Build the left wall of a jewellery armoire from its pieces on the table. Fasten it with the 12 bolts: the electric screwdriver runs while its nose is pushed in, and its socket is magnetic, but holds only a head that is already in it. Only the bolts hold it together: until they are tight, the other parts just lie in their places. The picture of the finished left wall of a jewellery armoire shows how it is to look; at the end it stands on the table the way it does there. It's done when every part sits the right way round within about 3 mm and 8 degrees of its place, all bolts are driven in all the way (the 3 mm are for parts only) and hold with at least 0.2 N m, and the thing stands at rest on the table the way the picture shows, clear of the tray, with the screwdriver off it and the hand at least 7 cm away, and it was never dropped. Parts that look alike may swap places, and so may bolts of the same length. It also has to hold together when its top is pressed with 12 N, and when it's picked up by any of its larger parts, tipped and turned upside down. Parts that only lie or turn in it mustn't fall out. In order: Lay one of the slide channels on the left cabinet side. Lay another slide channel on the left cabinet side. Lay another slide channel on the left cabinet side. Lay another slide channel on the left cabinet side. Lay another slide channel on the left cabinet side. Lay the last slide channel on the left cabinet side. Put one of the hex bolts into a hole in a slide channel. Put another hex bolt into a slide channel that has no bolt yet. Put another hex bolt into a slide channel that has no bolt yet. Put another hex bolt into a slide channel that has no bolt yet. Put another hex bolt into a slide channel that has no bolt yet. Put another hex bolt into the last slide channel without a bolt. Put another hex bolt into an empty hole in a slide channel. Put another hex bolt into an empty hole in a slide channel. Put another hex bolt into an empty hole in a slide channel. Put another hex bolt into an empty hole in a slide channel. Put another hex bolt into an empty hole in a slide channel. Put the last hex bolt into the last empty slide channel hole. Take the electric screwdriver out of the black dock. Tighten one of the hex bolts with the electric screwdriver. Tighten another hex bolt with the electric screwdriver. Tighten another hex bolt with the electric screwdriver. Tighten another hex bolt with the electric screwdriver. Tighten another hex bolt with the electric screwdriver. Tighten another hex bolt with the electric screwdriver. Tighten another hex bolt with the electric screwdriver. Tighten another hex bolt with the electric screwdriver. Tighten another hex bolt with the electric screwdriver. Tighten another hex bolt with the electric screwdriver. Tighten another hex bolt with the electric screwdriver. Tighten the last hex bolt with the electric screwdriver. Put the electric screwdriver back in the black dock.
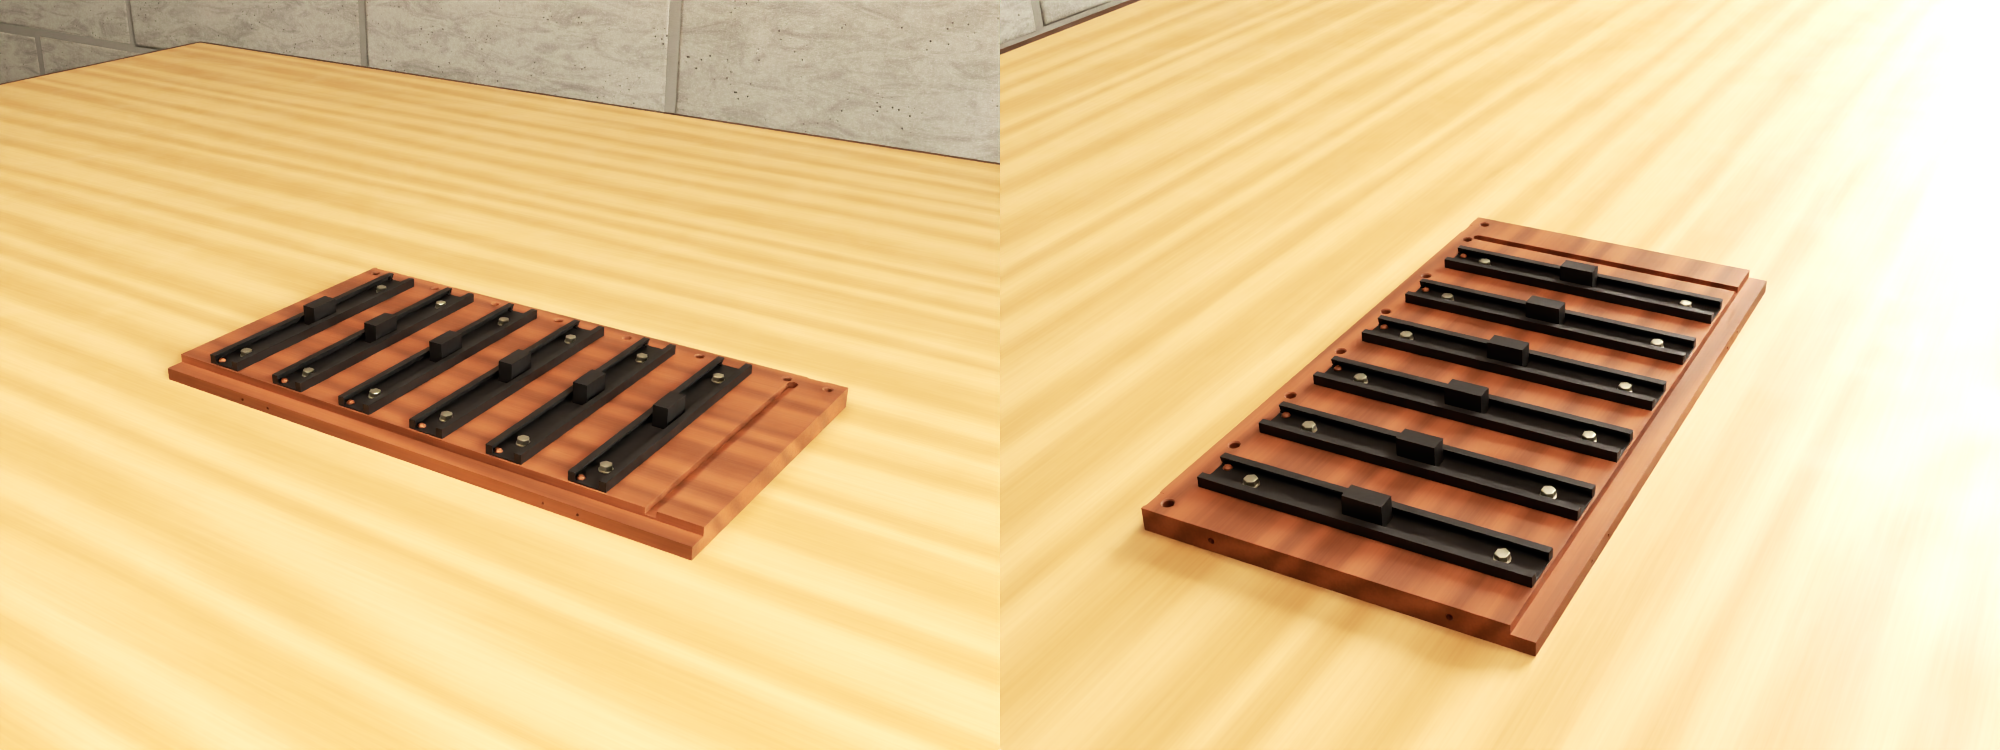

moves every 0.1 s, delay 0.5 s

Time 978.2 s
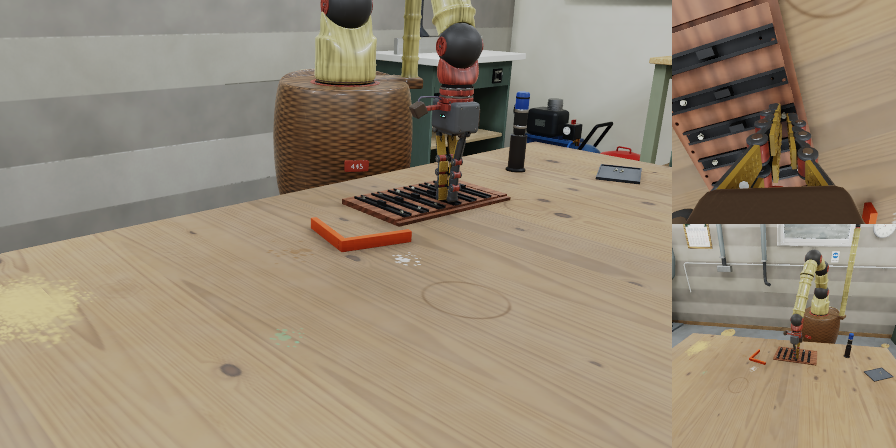C518 R558587567501600501541500409007e534431623

hold
hold
hold
hold
hold
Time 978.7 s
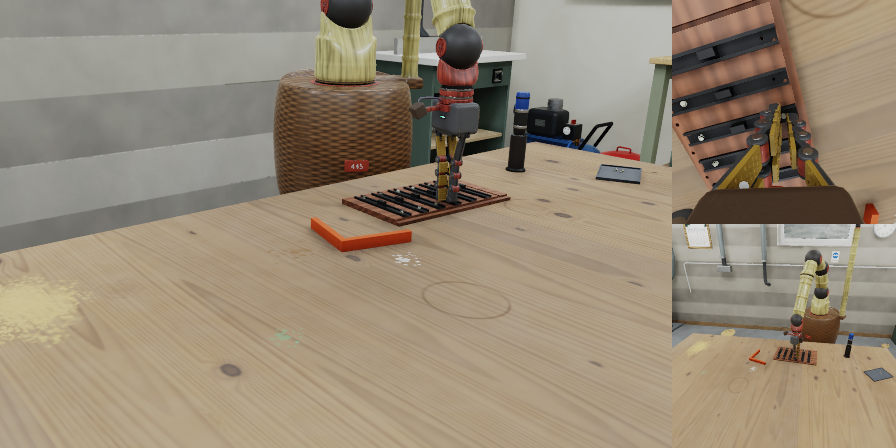C518 R558587567501600501541500409007e534431623

hold
hold
hold
hold
hold
